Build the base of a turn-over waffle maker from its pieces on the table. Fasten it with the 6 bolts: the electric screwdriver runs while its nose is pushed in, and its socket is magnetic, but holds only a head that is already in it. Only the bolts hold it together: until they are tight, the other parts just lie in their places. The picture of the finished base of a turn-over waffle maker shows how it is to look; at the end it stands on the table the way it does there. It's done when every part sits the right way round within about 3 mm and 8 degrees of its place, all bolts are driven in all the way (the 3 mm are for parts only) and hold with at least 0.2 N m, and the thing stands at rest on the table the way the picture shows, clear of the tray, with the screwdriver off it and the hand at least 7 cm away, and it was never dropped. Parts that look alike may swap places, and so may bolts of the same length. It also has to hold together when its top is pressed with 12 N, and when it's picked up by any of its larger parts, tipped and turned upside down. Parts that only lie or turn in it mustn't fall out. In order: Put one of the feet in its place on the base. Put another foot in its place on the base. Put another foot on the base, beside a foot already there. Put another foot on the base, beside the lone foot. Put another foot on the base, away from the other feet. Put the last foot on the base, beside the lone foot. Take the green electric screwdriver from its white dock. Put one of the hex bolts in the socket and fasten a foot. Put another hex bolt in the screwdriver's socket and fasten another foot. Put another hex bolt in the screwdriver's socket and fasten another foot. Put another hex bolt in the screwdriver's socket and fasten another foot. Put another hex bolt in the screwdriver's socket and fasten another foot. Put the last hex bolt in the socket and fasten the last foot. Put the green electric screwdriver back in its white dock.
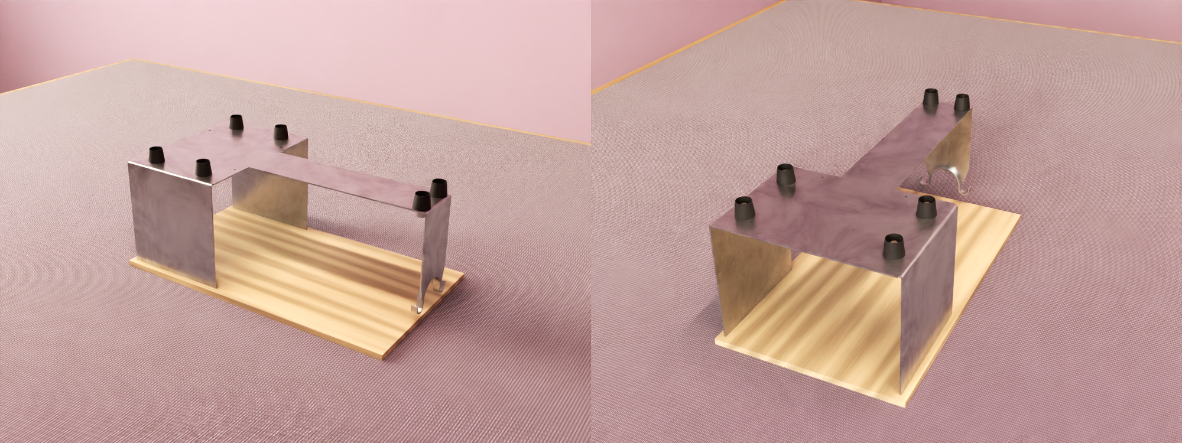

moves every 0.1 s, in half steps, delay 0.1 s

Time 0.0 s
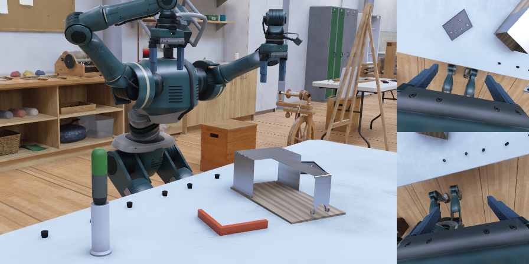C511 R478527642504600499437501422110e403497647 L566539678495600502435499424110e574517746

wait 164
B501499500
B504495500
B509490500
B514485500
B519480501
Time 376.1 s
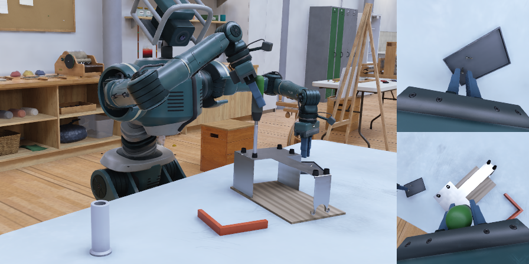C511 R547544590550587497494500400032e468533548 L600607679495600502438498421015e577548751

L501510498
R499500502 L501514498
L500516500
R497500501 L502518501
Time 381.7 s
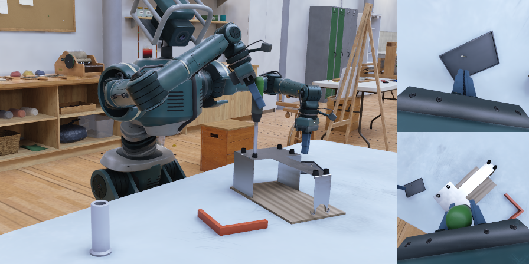C511 R547545591551586497494500400032e468534548 L599601676488599493448488415002e577548752

R500508500 L480428426477464526500
L478440413478464529500
L480448401479466531500
L480454393479466531500e528498446
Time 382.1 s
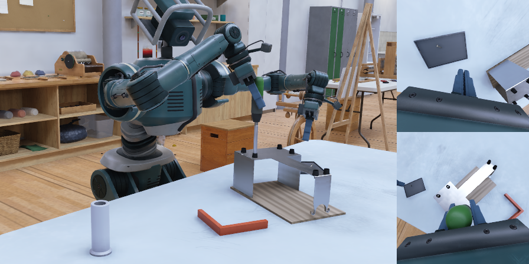C511 R547545591551586497494499400032e468534548 L595587659474593472476466409002e581547746

R502508501 L479460390481466534500
L479468390482468536500
L480474388484468537500
R500508500 L479474390486470537500e519510441
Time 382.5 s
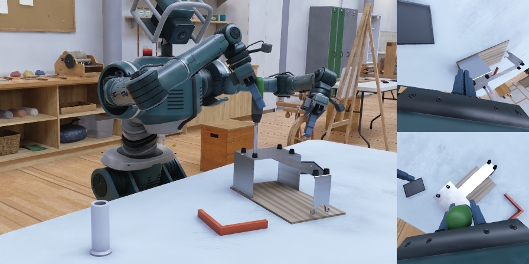C511 R547546591550586496494499400032e468533548 L590578636461579453509452413002e587548734

R500508500 L478476394485472539500
L476480393484472541500
L474484393486474542500
R500508500 L476492391488478542500
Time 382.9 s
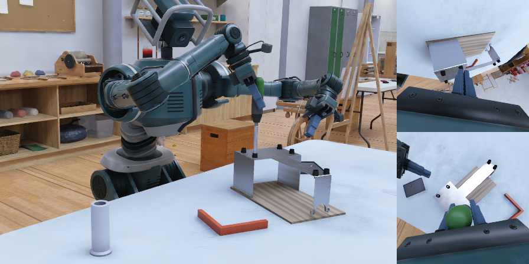C511 R547546591550586497494499400032e468534548 L585574612451560437541452423002e591551720

L480494393490480545500
R499508497 L481496391491480547500
L481496391491482547500
L478502392491484546500
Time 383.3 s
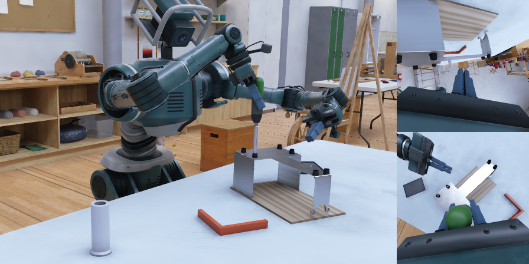C511 R547546591551586497494500400032e468535548 L581572589445537426566466433002e591558704

R500506500 L482508395491486546500e475538416
L484518402493490546500
R500508500 L487526412494492544500
L488536433495494536500
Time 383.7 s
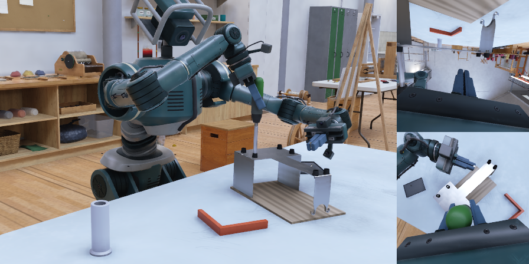C511 R547546591551586497494500400032e468534548 L577574567442513420580488441002e586566685

L491540455496496526500
R500508500 L495538477497498516500
L497530489499498508500
L499518497
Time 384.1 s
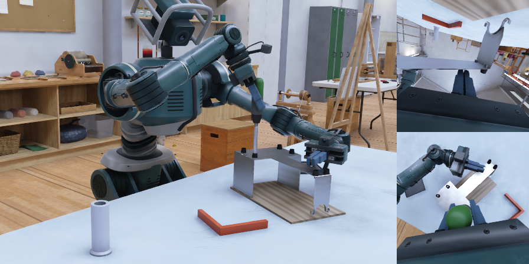C511 R547546591551586497494500400032e468534548 L575580559442501418582501442002e578574673

L498510499
R500508500 L500504500
hold
hold
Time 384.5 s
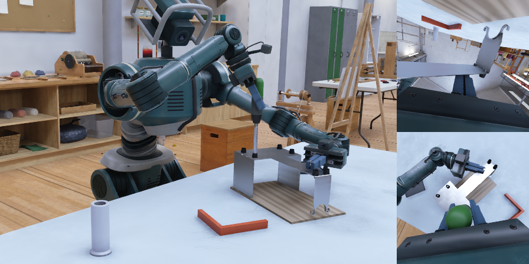C511 R547546591551586497494500400032e468535548 L575583559443501418582502443002e577575673

hold
hold
hold
hold
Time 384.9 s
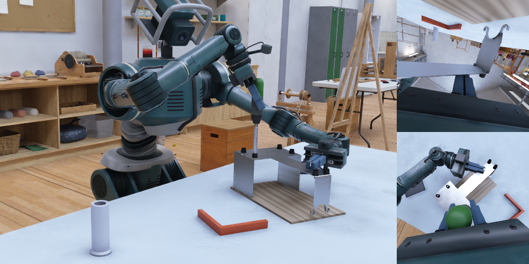C511 R547546591551586497494499400032e468535548 L575583559443501418582502443002e577575673

hold
hold
hold
R500506500
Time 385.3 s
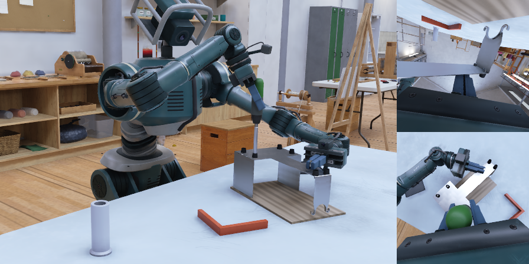C511 R547546591551586497495499400032e468535548 L575583559443501418582502443002e577575673

hold
hold
hold
hold
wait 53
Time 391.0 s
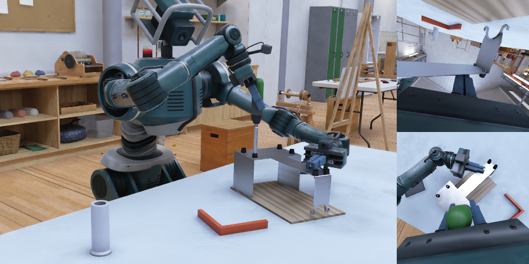C511 R547546591551586497494499400032e468535548 L575583559443501418582502443002e577575673

hold
hold
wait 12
R500504500 L500504500
R500502500 L500508500
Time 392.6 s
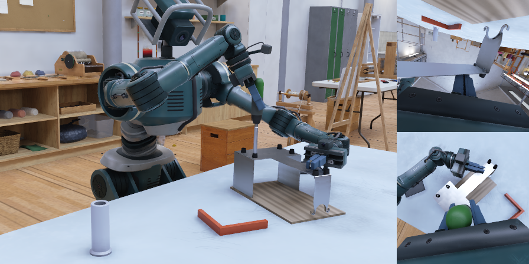C511 R547546591551586497494499400032e468535548 L575583559443501418582502443002e577575673

R500498500 L498508499
R500496500
R500488500
R500476500
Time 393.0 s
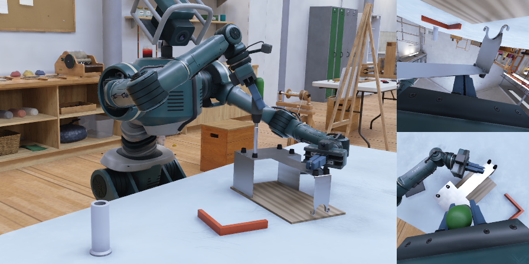C511 R547546591550586497494499400032e468534548 L575583559443500418582502443002e577576673

R501466498
R506470496500502500500
R519466481500506500500
R534458467500510500500
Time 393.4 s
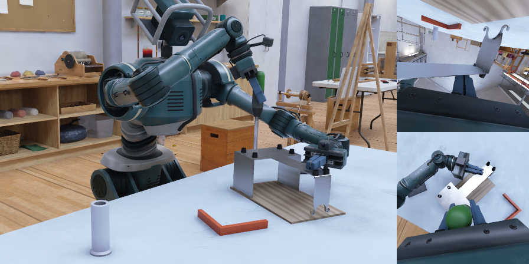C511 R548541590550587497494500400032e469531549 L575583559443500418582502443002e577576673

R555462448501512498500
R572472433499516497500
R581484425498518499500
R581492425498518499500
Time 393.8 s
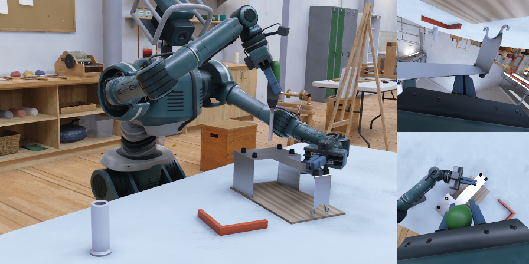C511 R559533580549587493485500401032e475527553 L575583559443500418582501443002e577576673

R579504427498518499500
R574514427499516497500
R558524443499512497500
R537528464498510499500
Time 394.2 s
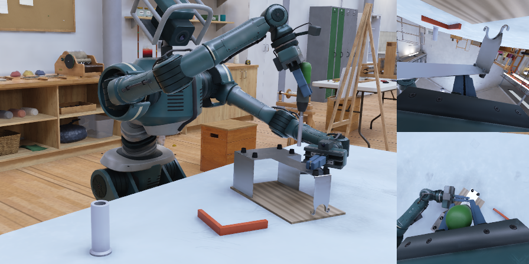C511 R576534564548587486473499404032e484524559 L575583559443500418582502443002e577576673

R519524481
R508516494
R500508500
hold
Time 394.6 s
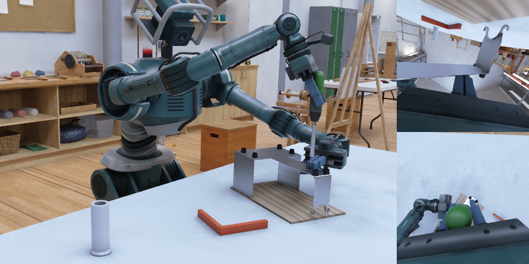C511 R581539559547587483468499405032e487526561 L575583559443500418582502443002e577576673

hold
hold
hold
hold
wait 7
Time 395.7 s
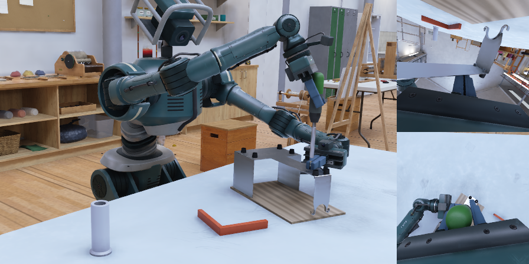C511 R581539559547587483468499405032e487526561 L575583559443500418582502443002e577576673

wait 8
R500502500
R499506502
R497510501
R498508499
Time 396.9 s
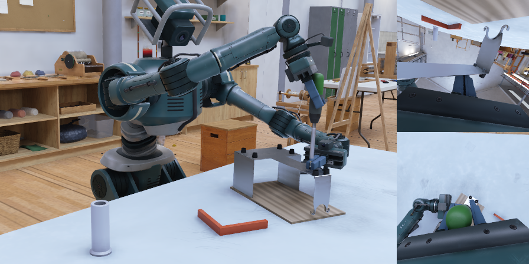C511 R581540560547587483469499405032e487527561 L575583559443500418582502443002e577576673

R499506497
R500506500
R500508500
R500510500
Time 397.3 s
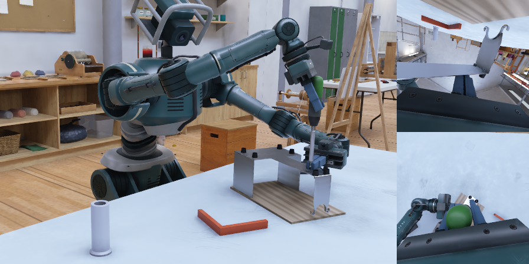C511 R581542559547587483468499405032e486528560 L575583559443500418582502443002e577576673

R500512500
R500510500502500501500
R500510500
hold
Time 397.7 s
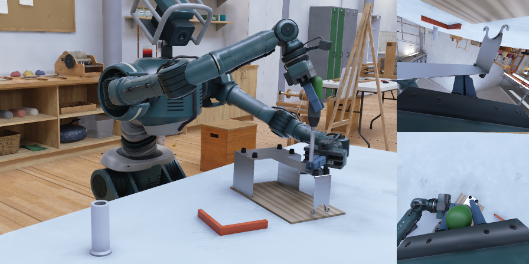C511 R581542560548586483468499405032e486528560 L575583559443500418582501443002e577576673

hold
hold
hold
R502506501
hold
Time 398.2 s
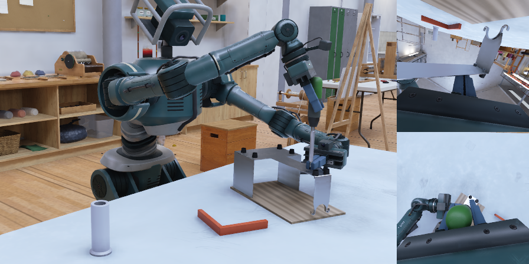C511 R581542560548586483469499405032e486528559 L575583559443500418582501443002e577576673

R502506501
hold
hold
R500506500
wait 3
R502504501
R502498501
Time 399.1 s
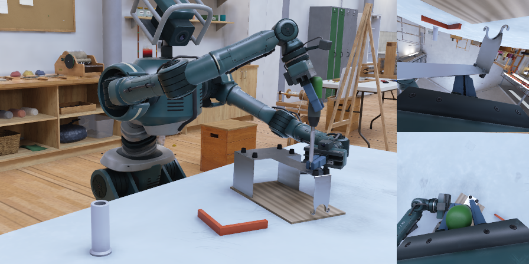C511 R581542560548586483468499405032e486528560 L575583559443500418582501443002e577576673

R502494501
R499490502
R499488502
R500490500
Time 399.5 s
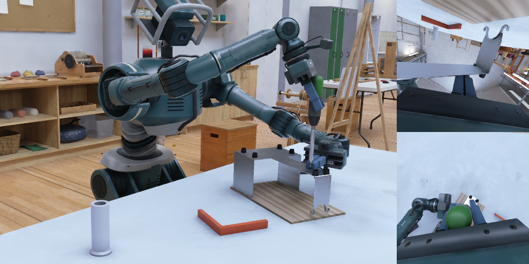C511 R581541560547587484469499405032e486527560 L575583559443500418582502443002e577576673

R501492498
hold
hold
hold
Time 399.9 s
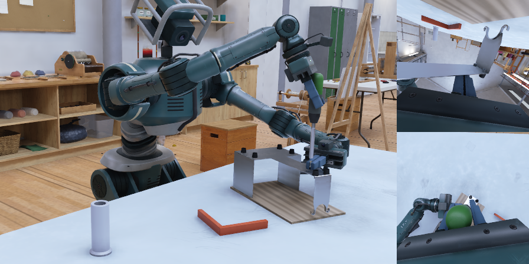C511 R581540560547587484469499405032e487526561 L575583559443500418582502443002e577576673

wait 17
R500500500
R500504500
R501508498
R501508498
R500506500
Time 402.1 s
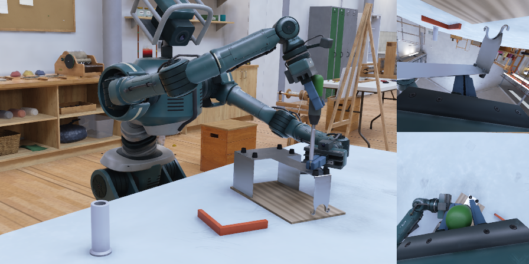C511 R581541560547587484468499405032e487527560 L575583559443500418582502443002e577576673

R500506500
R500508500
R500512500
R501514498
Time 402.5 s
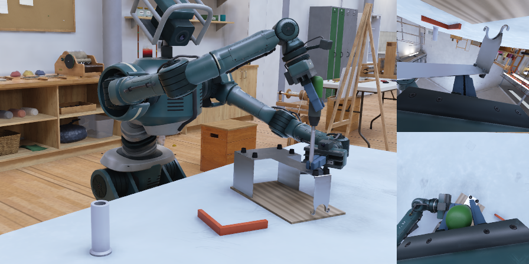C511 R581542560548586483469499405032e486528560 L575583559443500418582501443002e577576673

R501512498
R500512500
hold
hold
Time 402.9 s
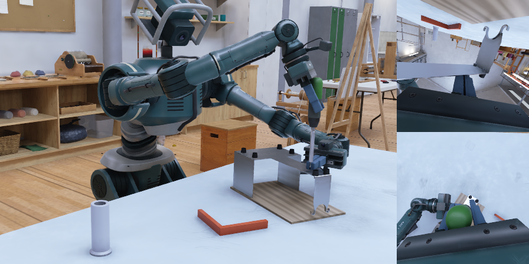C511 R581543560547586483468499405032e486528560 L575583559443500418582501443001e577576673

hold
hold
hold
R502506501
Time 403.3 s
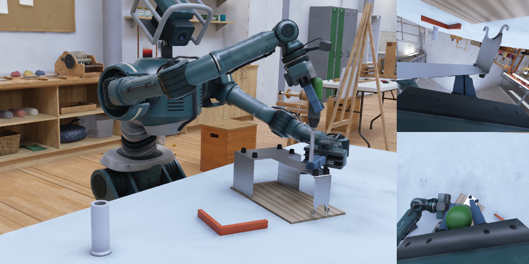C511 R581543560547586483468499405032e486528560 L575583559443500418582501443001e577576673

R502504501
R502502501
hold
hold
hold
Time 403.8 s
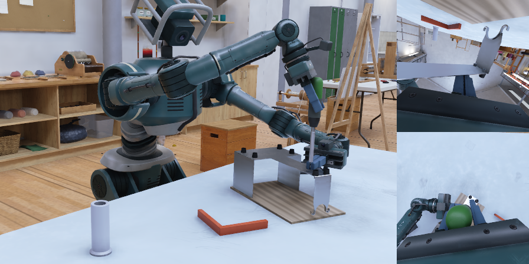C511 R581543560547587483468499405032e486528560 L575583559443500418582501443001e577576673

hold
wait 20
L498508499503500499514
hold
hold
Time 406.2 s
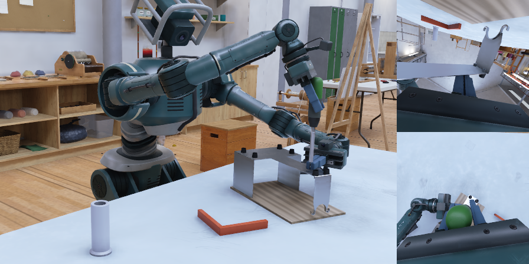C511 R581543560547587483469499405032e486528560 L575583559443500418582501443002e577576673

hold
L502508501
R498490499 L503502505
R498482499 L505494510506500502500
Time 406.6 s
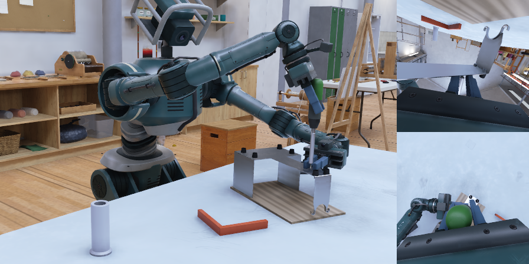C511 R581543560547587484469499405032e486528560 L575583559443500418582501443015e577576673

R498474499 L509480518513500506500
R497470501 L512464527522498511500
R498474499500502500500 L512454540534496517500
R504480493500506500500 L513452551543494524500
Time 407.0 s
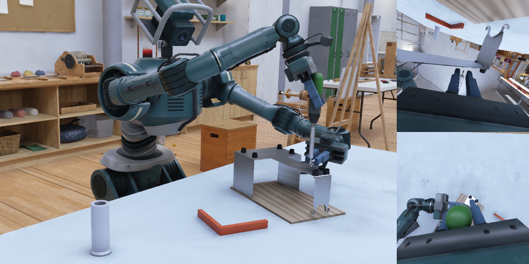C511 R581539560547587484469499405032e487526561 L576579562444505418582510444015e581572677

R513480481500514500500 L513458557550490527500
R523482469498520499500 L513468563554486528500
R529496461498526499500 L517474571554484528500
R532512460500528500500 L520484576553482530500
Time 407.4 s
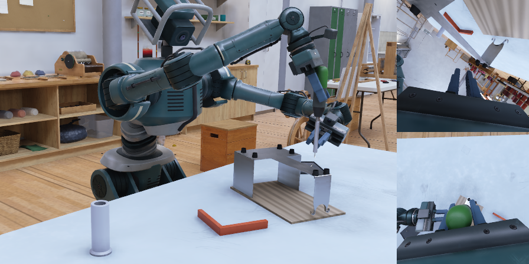C511 R583535555545587479460499408032e490522565 L579570574447524419581543460015e589559690

R523522469500522500500 L521490576554478528500e514434561
R512522483498514499500 L521496578552476527500
R503516490 L520496580553474526500
R501508496 L520498580551472525500
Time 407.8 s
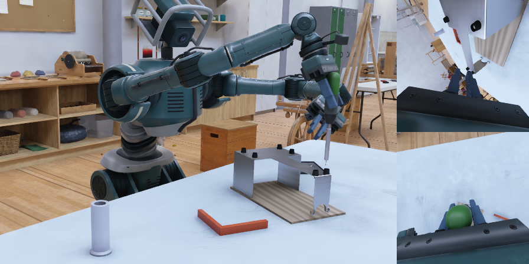C511 R588539549541587473447499416032e496522572 L583568589452542423574566490015e592545704

L520498580549468522500
R499500502 L521502583549466522500
L523504585550464521500
L525508586548462520500e488464549
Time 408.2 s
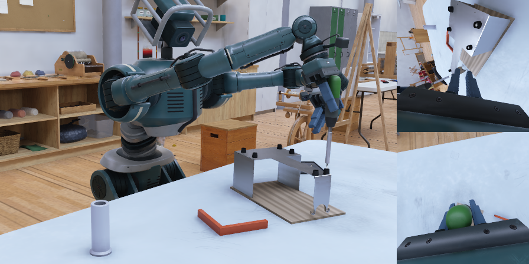C511 R589540548541587472445499416032e496523571 L588568609460563434556574538015e591536715

L521512585545460517500
L519518584544458514500
L521520585544456512500
L521520583542454512500
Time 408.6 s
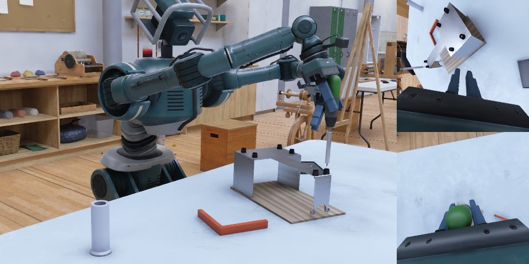C511 R589540548541587472445499416032e496523570 L592570628469579447529561574015e588530727

L519526584541454509500
L519532584539452509500
L522534581536450505500
L521536576535448503500
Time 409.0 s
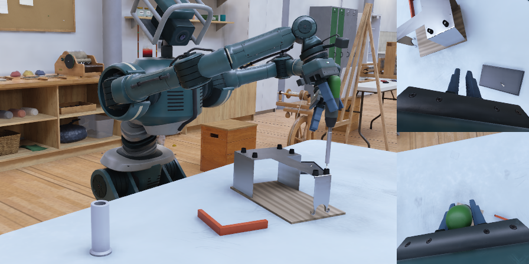C511 R589540548541587472445499416032e496523570 L597576646478591464495536593015e585529736

L514542572535446501500e484502529
L512550567534446498500
L514558559531446495500
L514566553529444495500
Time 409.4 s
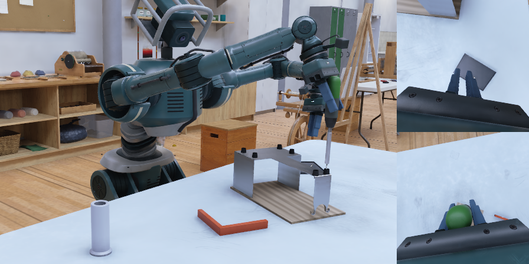C511 R589541548541587472445499416032e496523571 L600583660487597479462515591015e581531743

L514570542527446494500
L510568533524450491500
L506560521520458492500e509514492
L502548513513468492500
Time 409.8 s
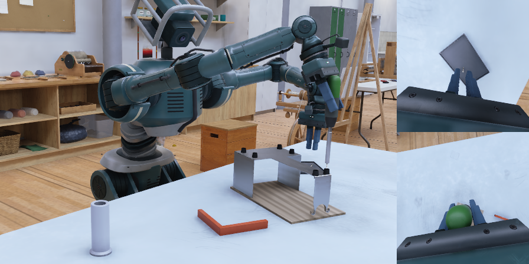C511 R589540548541587472445499416032e496523571 L603599671497600499426499567015e581533744

L502534507508480494500
L501520503503488497500e504512495
hold
L499502502
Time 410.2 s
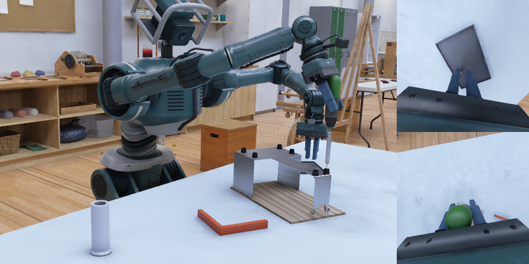C511 R589541548541587472445499416032e496523570 L603607672501600505416498554015e583536742

hold
hold
hold
hold
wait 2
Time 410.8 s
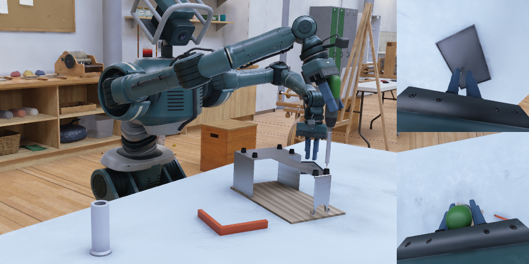C511 R589540548541587472445499416032e496523570 L603607672501600505415498553015e583536743

hold
hold
hold
hold
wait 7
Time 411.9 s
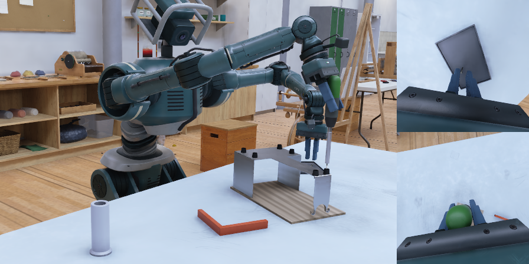C511 R589541548541587472445499416032e496523570 L603607672501600505415498553015e583536743

hold
hold
hold
hold
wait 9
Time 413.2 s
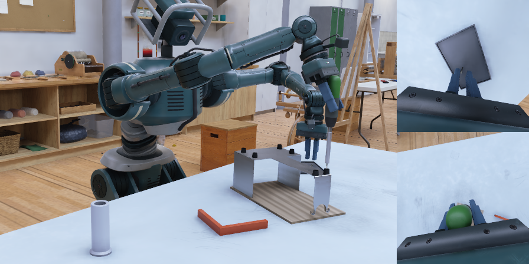C511 R589540548541587472445499416032e496523570 L603607672501600505415498553015e583536743

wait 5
R499500502
R501502503
R501502503
R499502502
